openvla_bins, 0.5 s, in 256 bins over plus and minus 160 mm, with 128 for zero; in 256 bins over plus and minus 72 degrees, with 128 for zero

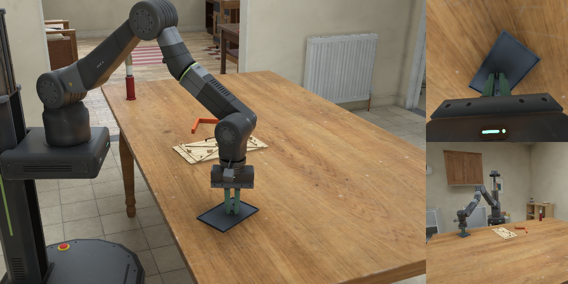R 52 179 1225, 1 92 39, -100 -2 6, 11. Base. Camera 1420, 0 -92 -39

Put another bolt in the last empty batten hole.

128 128 131 128 128 128 0 128 128 128
